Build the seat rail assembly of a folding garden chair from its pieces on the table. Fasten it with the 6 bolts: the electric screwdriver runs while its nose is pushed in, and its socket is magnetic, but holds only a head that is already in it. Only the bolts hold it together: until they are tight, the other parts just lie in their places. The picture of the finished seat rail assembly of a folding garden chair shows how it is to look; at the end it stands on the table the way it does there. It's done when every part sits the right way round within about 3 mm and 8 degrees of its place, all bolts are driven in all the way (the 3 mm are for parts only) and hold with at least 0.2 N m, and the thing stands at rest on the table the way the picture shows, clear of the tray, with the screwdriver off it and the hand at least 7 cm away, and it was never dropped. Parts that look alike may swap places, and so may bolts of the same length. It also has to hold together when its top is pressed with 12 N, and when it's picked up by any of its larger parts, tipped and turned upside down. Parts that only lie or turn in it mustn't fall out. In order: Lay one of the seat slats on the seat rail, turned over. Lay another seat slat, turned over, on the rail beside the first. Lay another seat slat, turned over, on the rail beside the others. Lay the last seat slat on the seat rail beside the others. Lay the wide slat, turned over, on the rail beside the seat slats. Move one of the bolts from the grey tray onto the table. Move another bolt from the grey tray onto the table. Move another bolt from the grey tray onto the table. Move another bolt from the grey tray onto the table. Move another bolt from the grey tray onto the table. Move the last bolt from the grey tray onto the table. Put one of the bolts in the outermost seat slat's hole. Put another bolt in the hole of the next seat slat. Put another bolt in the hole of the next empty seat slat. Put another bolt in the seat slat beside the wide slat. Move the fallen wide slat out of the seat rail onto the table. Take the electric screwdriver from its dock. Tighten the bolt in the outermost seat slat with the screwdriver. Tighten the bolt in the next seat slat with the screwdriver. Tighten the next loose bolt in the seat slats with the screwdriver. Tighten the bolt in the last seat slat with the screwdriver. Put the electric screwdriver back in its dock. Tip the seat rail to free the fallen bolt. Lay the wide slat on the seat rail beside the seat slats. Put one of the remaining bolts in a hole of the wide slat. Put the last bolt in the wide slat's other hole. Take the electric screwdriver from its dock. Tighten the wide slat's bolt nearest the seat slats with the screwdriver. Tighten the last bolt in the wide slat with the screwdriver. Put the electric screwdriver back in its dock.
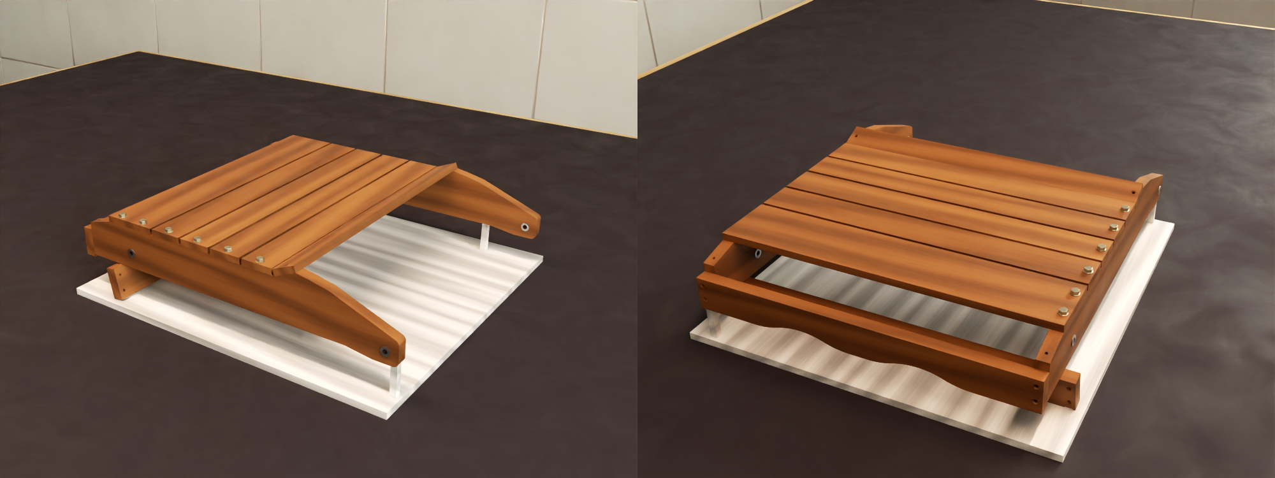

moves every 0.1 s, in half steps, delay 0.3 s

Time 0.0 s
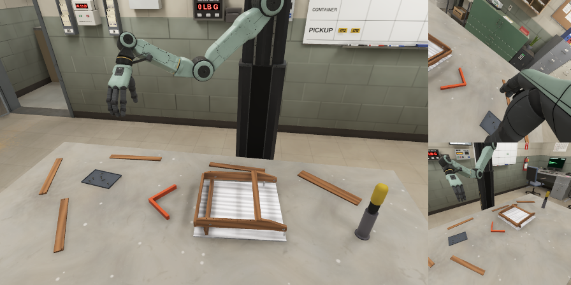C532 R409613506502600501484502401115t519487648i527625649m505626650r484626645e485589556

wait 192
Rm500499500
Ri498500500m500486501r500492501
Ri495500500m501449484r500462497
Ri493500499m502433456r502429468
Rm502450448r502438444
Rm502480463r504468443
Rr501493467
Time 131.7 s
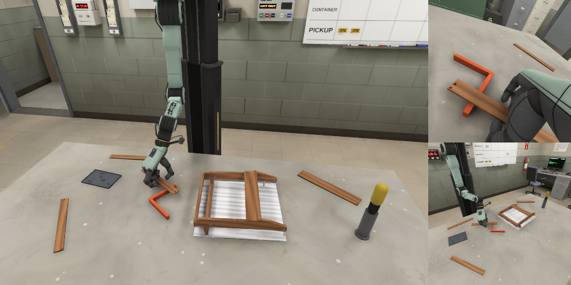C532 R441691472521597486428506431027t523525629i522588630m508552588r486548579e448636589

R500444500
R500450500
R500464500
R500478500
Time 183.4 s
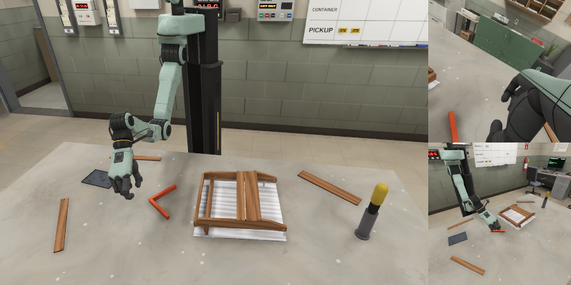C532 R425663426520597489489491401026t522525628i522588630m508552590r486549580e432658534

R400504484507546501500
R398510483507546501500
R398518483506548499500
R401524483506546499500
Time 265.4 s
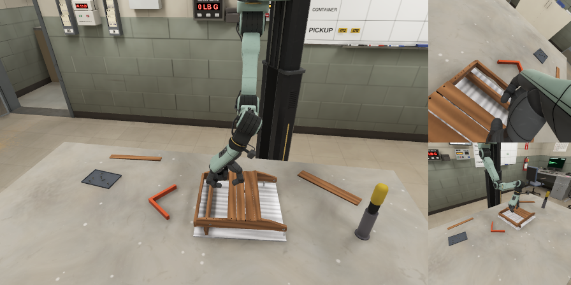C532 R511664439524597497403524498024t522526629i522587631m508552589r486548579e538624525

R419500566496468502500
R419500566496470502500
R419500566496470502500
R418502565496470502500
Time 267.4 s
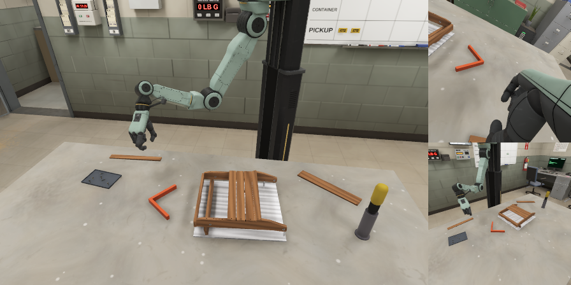C532 R420666512518598504469509405027t522525629i522588630m508552589r486548579e495632569

R459532532498484503500
R474520520498490503500
R488510511
R496504505502500501500
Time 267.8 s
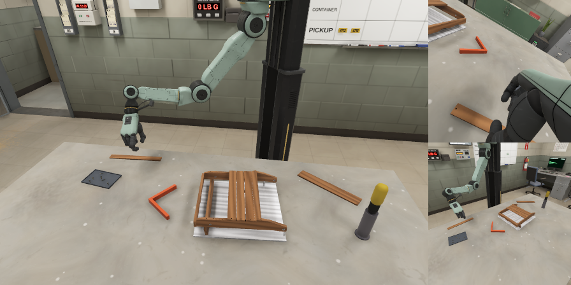C532 R406675523517598504486506401027t522524629i522588630m508552589r486548579e481624573

hold
hold
hold
hold
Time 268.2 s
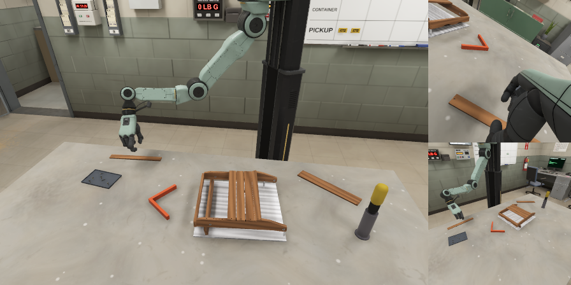C532 R403677525517599504490505401027t522524629i522588630m508552589r486548579e478621574

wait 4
R500508500
R498522499
R498542496
R497558495
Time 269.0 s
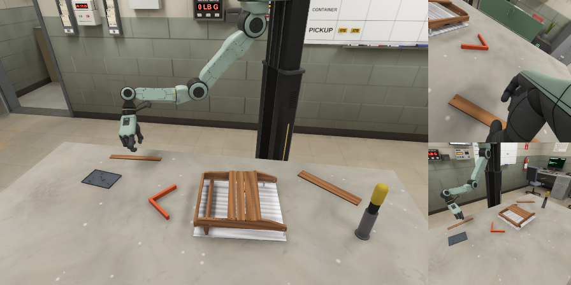C532 R403677525516599504489506401027t522524629i522588630m508552589r486548579e478621574

R498556496
R498542499
R500530500
R500520500
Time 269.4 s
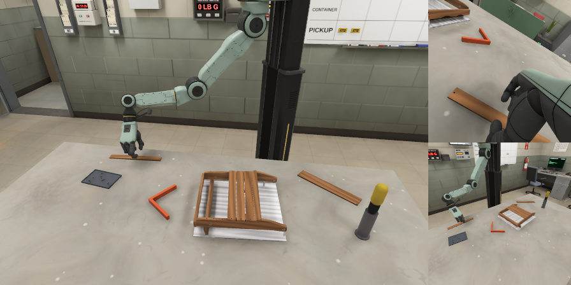C532 R403688524517598504489506401027t522524629i522588630m508552589r486548579e476619573

R500510500499498502500
hold
R500502500
hold
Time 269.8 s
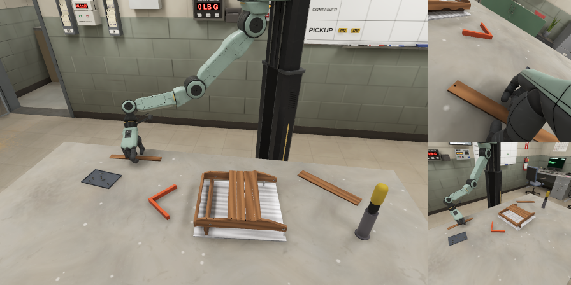C532 R403694524517599504490505401027t522524629i522588630m508552589r486548579e475618573

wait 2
Ri499500501
hold
Rt500503500i500498501
R499504502t500505500i501495500
Rt500505500
Rt500504500i501495500
Ri500495500
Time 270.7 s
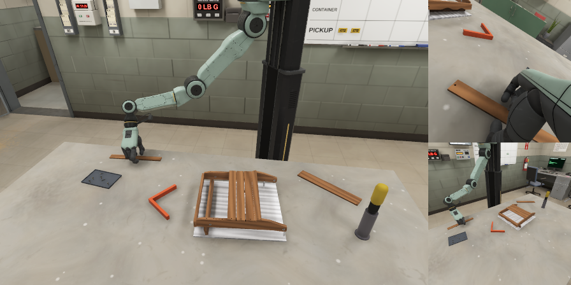C532 R403694524516599503490505401025t522526629i522587630m508552589r486548579e475618573

hold
Rt500502500i500495501
Rt500502500i501496501
Rt500503499i501495500
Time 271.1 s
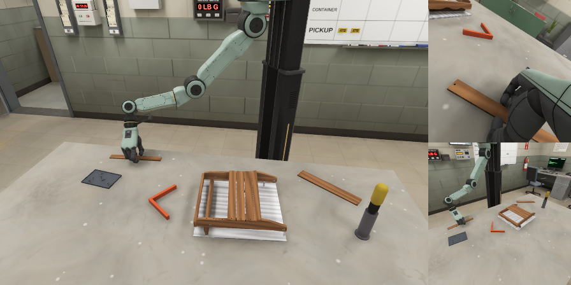C532 R403694524516599503490505401017t522531629i523581630m508552589r486548579e475618573

Rt500503500i501495500
Rt500499500i500499500
Rt500501499i500498499m500500499
Rt500502498i500497498m500500497r500501497
Rm500500496r500500496
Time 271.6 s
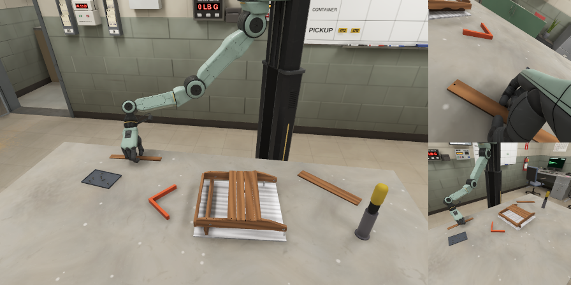C532 R403694524516599503490505401012t523534629i524577631m508552589r486548579e475617573

Rt500503499i500496499m500500496
Rt500503499i501495499m500500496r500500497
Rt500504499m500500496r500500497
R500502500i501494498m500500496r500501497
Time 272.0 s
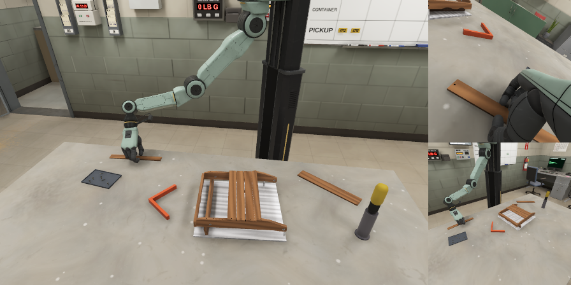C532 R403694524516599503490505401012t522534628i523577630m508552586r486548576e475618573

R500492500t500505498i501493498m500500496r500501497
R500478500m500500496r500501497
R500470500m500501497r500501497
R502474501m500501498r500501497
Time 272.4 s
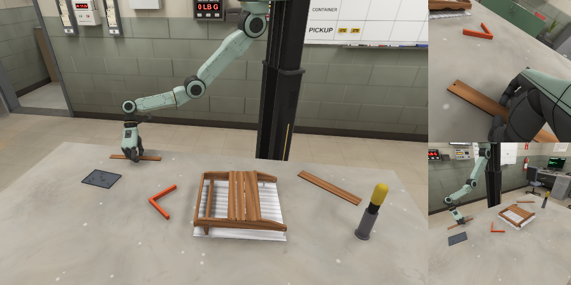C532 R403694524516599503490505401012t522534629i524577631m508553580r486549572e475618573

R502484501m500501498r500501498
R500494500i501494497r500502498
hold
hold
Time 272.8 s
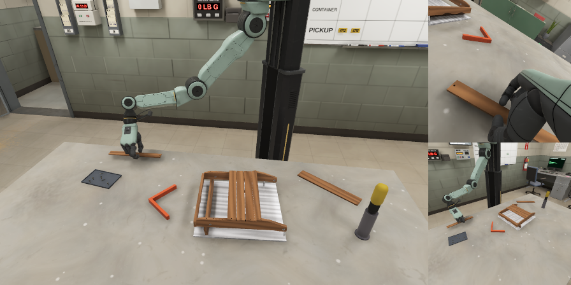C532 R403689524516599503490505401012t522534629i524576631m508553577r486550569e476619573

hold
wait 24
R505490494500504500500
R513478487500506500500
R523464480500508500500
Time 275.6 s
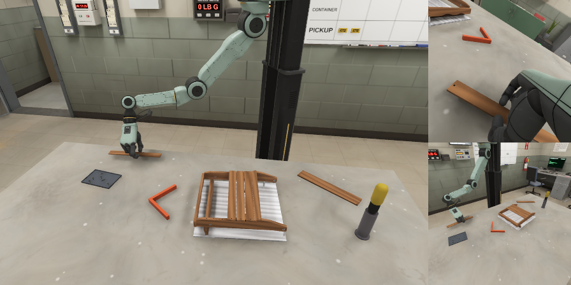C532 R403688524516599503490505401012t522534629i524576631m508554576r486552567e476619573

R532452472501514498500
R540444466501516498500
R548440459501520498500
R554442451501524498500
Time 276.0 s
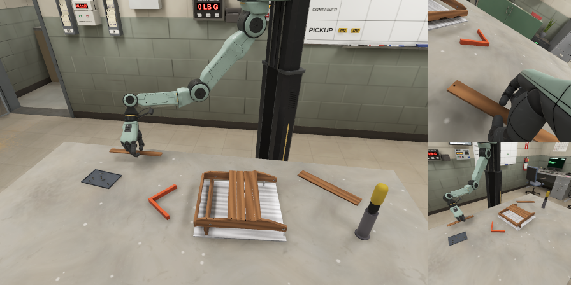C532 R406684522516599503486505401012t522534629i524576631m508554576r486552567e481623573

R562450445501526496500
R569460440501528496500
R573472438500530497500
R574482436500530497500
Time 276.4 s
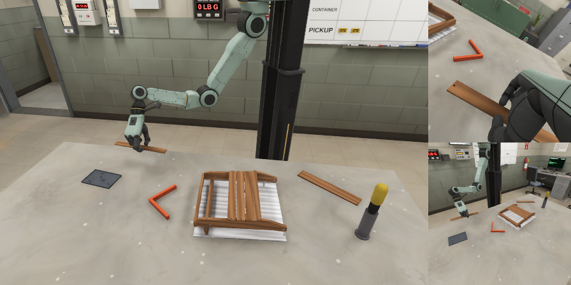C532 R416671513517599501470506405012t522534629i524576631m508554576r486552567e492631571

R574490436501530496500
R574496436502530497500
R574500436501530498500
R575500435500530497500
